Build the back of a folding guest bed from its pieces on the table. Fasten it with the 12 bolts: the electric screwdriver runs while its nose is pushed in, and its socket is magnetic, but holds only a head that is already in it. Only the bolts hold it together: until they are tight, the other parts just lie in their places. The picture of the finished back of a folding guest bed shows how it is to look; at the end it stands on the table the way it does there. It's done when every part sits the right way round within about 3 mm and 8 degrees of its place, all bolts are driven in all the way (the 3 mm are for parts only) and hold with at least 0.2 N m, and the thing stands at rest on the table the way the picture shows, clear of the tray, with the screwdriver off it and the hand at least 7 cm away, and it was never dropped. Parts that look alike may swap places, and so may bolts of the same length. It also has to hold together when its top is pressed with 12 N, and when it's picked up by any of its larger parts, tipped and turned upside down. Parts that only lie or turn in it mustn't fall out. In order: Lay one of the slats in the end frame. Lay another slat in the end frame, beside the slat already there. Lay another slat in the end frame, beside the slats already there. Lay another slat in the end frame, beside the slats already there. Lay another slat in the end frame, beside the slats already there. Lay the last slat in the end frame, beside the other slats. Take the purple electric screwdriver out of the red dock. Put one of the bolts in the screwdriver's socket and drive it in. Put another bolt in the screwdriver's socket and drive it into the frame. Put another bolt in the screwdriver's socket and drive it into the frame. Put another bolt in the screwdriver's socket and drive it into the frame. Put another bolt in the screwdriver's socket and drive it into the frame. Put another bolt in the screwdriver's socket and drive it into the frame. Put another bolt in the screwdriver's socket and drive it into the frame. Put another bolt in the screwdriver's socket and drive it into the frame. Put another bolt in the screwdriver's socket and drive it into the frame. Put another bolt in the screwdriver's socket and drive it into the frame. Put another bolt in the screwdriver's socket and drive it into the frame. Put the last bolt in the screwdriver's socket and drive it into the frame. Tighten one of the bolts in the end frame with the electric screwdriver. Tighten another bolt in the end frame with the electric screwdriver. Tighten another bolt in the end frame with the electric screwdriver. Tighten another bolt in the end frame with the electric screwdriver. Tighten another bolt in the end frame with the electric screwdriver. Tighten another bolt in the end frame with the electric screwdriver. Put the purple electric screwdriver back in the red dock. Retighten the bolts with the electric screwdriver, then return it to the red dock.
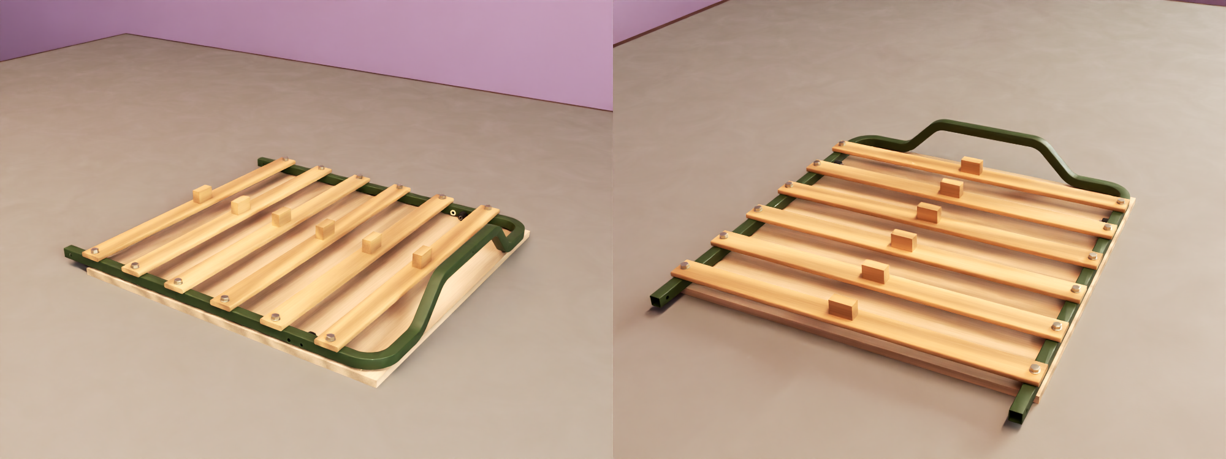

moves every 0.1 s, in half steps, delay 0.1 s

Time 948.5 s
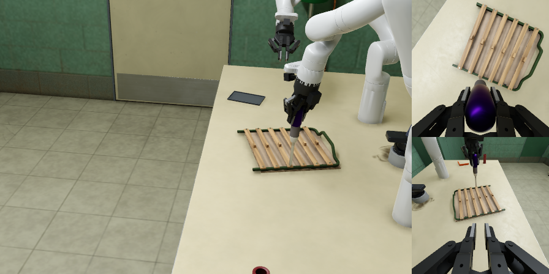C528 R572651710492556417401501510015e645562771 L571661600490597521586498552036e608545522

L500502500
hold
L502502498
L502502500
L502504500
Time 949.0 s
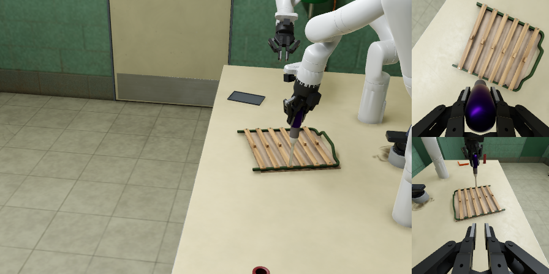C528 R572651710492556417401501510015e645562771 L571662600490597521585498552036e607545522

L502508500
L502510498
L502510498
L502510498
hold
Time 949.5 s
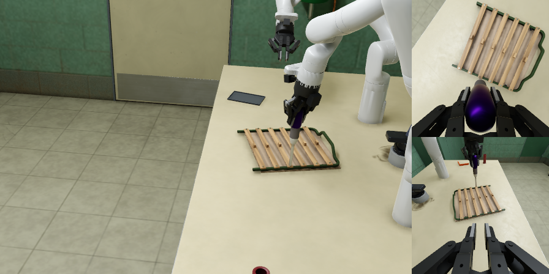C528 R572651710492556417401501510015e645562771 L571663600490597521585498552036e607545523

hold
hold
hold
L502508498
hold
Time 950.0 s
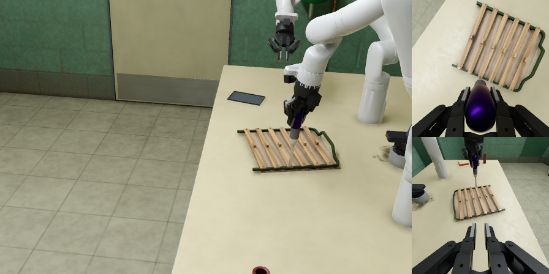C528 R572651710492556417401501510015e645562771 L571663600490597521585498552036e607545523

hold
L502508498
hold
hold
L502508498
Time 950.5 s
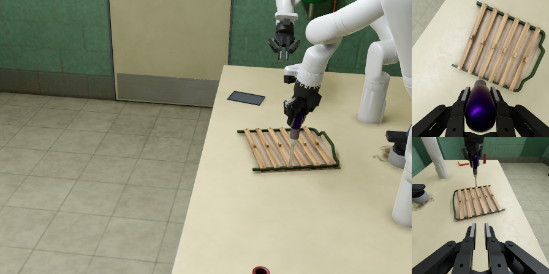C528 R572651710492556417401501510015e645562771 L571663600490597521585498552036e607545523

hold
hold
L502508500
hold
L502508500
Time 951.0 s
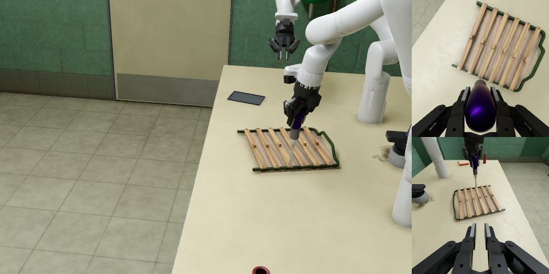C528 R572651710492556417401501510015e645562771 L571663600490597521585498552036e607545523

L502508498
hold
hold
hold
L502506498
L502502498
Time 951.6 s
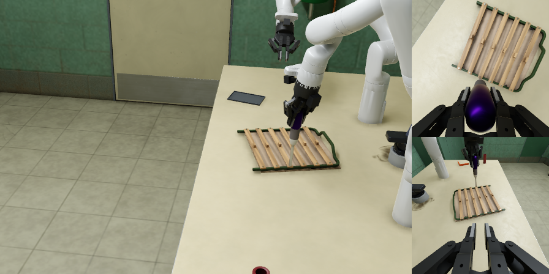C528 R572651710492556417401501510015e645562771 L571663600490597521585498552036e607545523

L500498498
L500496498
hold
L500500500
hold
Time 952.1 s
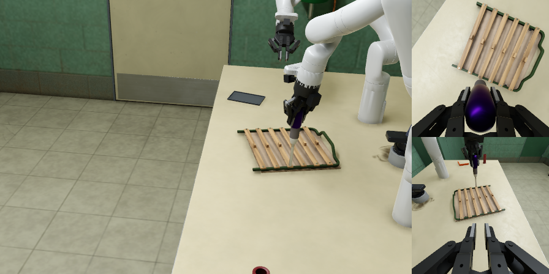C528 R572651710492556417401501510015e645562771 L571663600490597521585498552036e607545522

hold
hold
hold
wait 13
L496498498502500498500
L487498495503500494500
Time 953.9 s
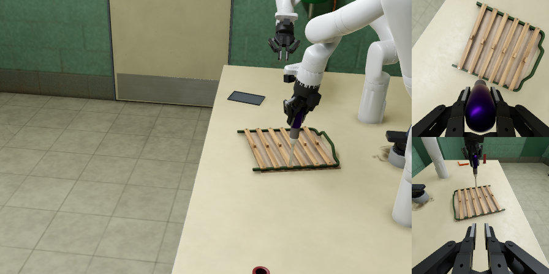C528 R572651710492556417401501510015e645562771 L571663600490597521585498552036e607545522

L472500485508500483500
L457504474515500474500
L450508469519500470500
L450510469519500470500
L453514471519498472500
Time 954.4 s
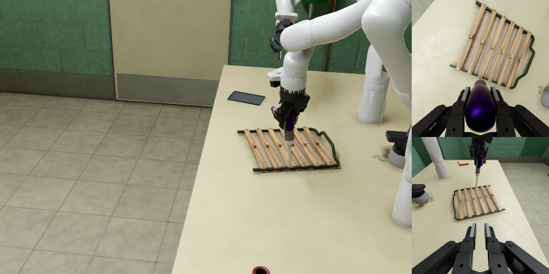C528 R572651710492556417401501510015e645562771 L563663595508595531583477550036e593557509

L457516472519498474500e437590436
L470512481514498480500
L485504490509498491500
L494494499
L494488499500500500500
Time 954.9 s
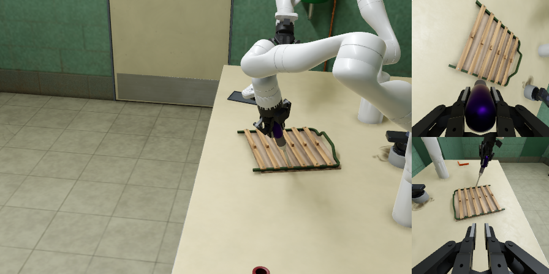C528 R572651710492556417401501510015e645562771 L554667589527586543576453546036e579576496

L491480495
L489472493
L496462496
L506454503498500504500
L530462513493500513500
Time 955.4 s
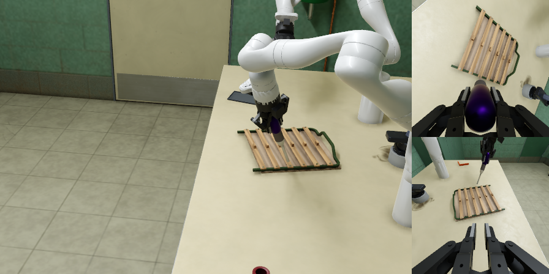C528 R572651710492556417401501510015e645562771 L552661588527586543575453546036e580574496

L551476521488500519500
L569490529484500524500
L578490532481500530500e591410557
L584492533481500530500
L580492534481500530500
